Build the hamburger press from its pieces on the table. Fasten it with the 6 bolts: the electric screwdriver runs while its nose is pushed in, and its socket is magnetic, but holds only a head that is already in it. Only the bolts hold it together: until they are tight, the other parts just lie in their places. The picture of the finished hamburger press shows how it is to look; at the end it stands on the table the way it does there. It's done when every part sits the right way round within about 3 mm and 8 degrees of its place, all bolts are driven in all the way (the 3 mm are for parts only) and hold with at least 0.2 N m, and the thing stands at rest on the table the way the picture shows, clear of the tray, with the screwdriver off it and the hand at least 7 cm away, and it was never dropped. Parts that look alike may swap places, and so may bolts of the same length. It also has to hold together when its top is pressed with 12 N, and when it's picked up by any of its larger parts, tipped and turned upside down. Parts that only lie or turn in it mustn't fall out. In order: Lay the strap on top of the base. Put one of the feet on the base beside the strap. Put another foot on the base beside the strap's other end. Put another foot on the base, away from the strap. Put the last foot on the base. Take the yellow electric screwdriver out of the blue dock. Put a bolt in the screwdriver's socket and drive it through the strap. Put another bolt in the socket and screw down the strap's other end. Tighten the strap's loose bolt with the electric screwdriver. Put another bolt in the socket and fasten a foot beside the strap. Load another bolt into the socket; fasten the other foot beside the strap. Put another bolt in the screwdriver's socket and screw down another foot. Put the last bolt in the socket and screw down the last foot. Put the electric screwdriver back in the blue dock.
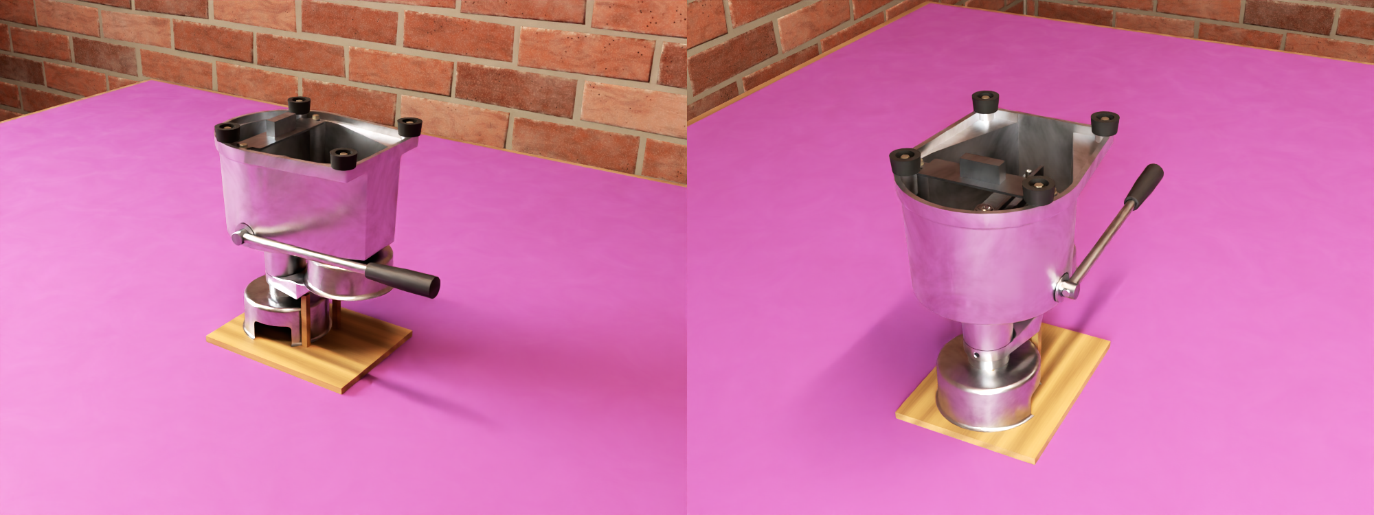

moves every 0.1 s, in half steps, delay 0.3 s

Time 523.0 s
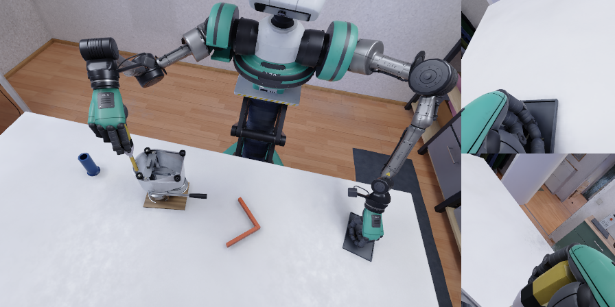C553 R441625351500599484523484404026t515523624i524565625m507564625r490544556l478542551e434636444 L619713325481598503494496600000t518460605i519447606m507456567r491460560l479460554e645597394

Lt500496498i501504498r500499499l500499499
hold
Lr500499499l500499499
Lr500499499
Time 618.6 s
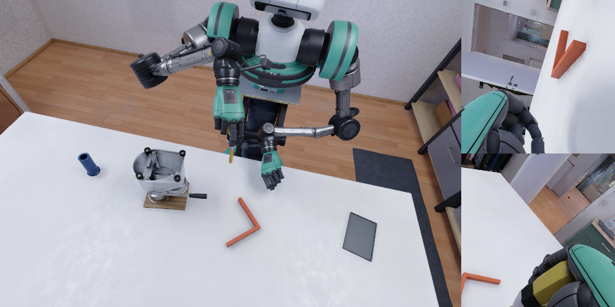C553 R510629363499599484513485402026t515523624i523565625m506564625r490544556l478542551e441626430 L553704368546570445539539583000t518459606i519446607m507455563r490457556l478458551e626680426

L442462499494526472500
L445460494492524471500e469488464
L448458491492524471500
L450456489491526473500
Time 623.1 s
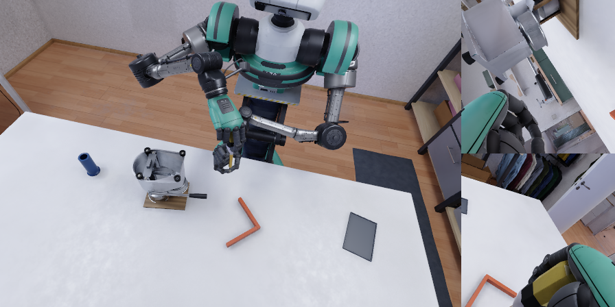C553 R510635363505599485550484415026t515524624i523566625m506564625r490544556l478542551e437631438 L511672362529519406596497529000t518459606i519446607m507455563r490457556l478458551e602670404

hold
hold
hold
hold
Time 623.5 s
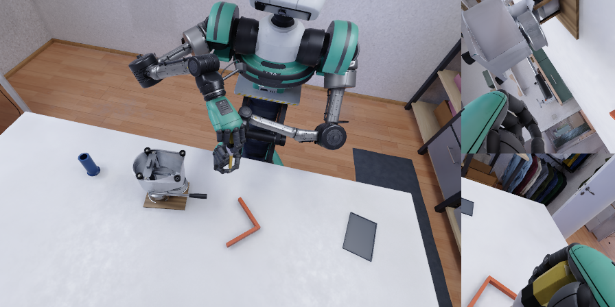C553 R510636363507599485552484416026t515523624i523566625m505564625r490544556l478542551e436632439 L511672362529519406596497529000t518459606i519446607m507455563r490457556l478458551e602670404

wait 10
R501502503
R501506503
R501510503
R502512501
R500514500
R500516500
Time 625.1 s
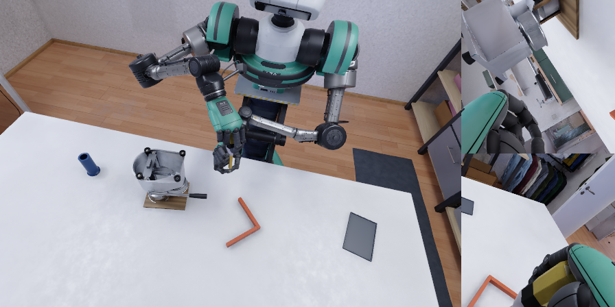C553 R510637364506599485552484416026t515523624i523566625m506564625r490544556l478542551e436633439 L511672362529519406596497529000t518459606i519446607m507455563r490457556l478458551e602670404

hold
hold
Lt501495497
R500496500
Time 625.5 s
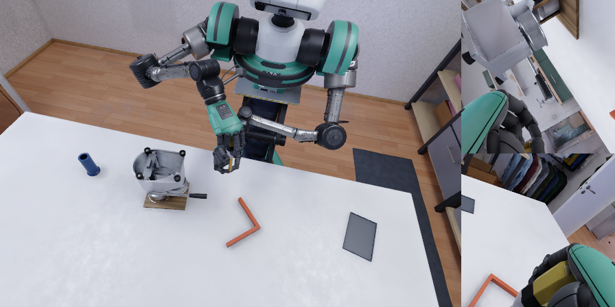C553 R510640363506599485552484416026t515523624i523566625m506564625r490544556l478542551e436634440 L511672362529519406596497529000t518459606i519446607m507455563r490457556l478458551e602670404

Rt502528491
hold
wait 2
R501494503
R501492503
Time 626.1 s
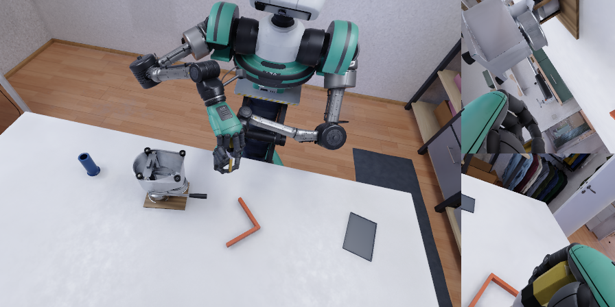C553 R510641363506599485552484416026t514523624i523565625m506564625r490544556l478542551e436634440 L511672362529519406596497529000t518459606i519446607m507455563r490457556l478458551e602670404

hold
hold
hold
L500500500
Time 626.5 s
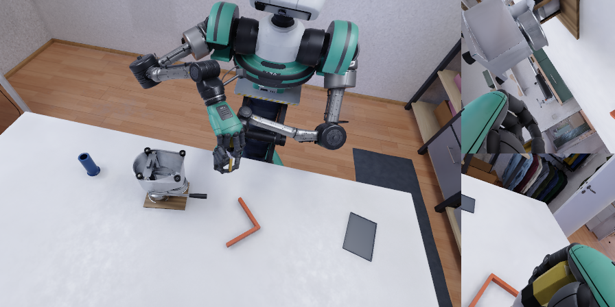C553 R510640364506599485552484416026t514523624i523565625m506564625r490544556l478542551e436634440 L511672362529519406596497529000t518459606i519446607m507455563r490457556l478458551e602670404

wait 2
Lt501496498i501504498
Lt500499499i500501499
Lt500501500i500499500
Lt500502500i500498500
Lt500502500i500498500
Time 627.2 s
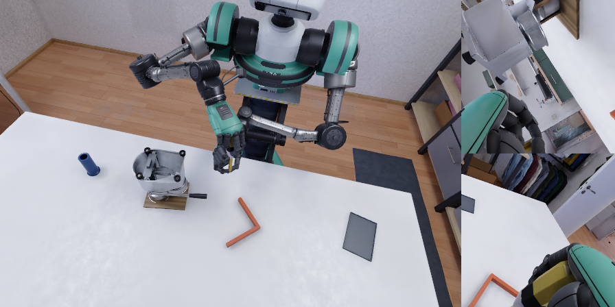C553 R510640364506599485552484416026t514523624i523565625m506564625r490544556l478542551e436634440 L511672362529519406596497529000t518459606i519446607m507455563r490457556l478458551e602670404

Lt500502500m500501504r500502502l500501501
Lt499503500i499497500m500502507r500502506l500502505
Lt499504501i499497501m500502507r500500505l500501504
Rt503528491 Li499497501m499500506r500500503l500501503
Lm500500502r500500502l500500502
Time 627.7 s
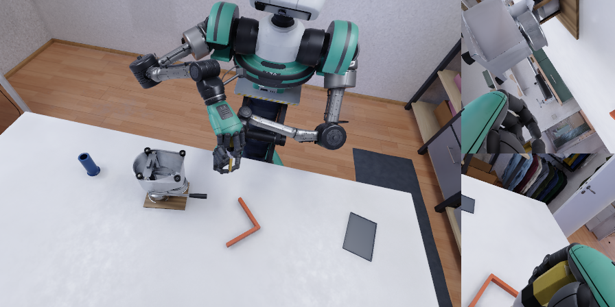C553 R510640364506599485552484416026t514524624i523565625m506564625r490544556l478542551e436634440 L511672362529519406596497529000t518461606i519444607m507455564r490458556l478459551e602670404

R500496500 Lm500500502r500500502
R500490500 Lm500500502r500500502l500500502
R501478498 Lr500500502
R498460499 Lm500499502r500500502l500500502
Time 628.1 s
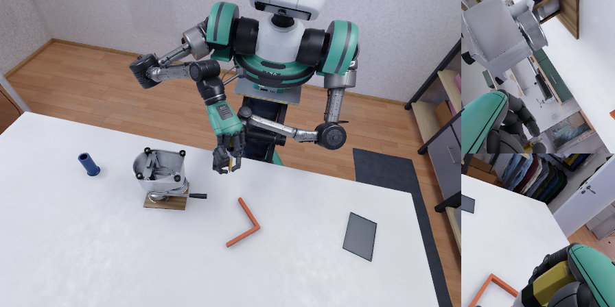C553 R510640364506599485552484416026t514524624i523565625m506564625r490544556l478542551e436634440 L511672362529519406596497529001t517465607i518441608m506457571r490459562l478460556e602670404

R492446499i498484495e501472487 L499500502r500500502
R465446491 L498498510r500501502l501501502
R433454479 L497494520
R415466471 L497478531
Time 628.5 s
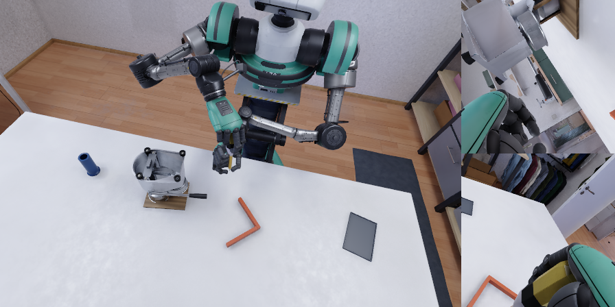C553 R510636363506599485552484416026t514524624i523565625m506564625r490544556l478542551e437632439 L511672362529519406596497529002t517465607i518441608m506457573r490459564l478460558e602670404

R409472469 L503458536
R408476467502500501500 L522432521
R410476465 L539414504
R416478468 L549406495e516476474
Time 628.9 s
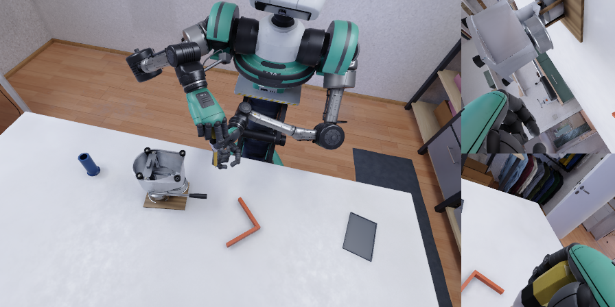C553 R496626359506599485552484416026t514523624i523565625m506564625r490544556l478542551e435628440 L510669366529519406596497529002t517465607i518441608m507456574r490460566l479461560e601670405

R423480470 L549406495
R440498479t504528491 L545404496
R459518489 L541404494
R481524495 L540404492
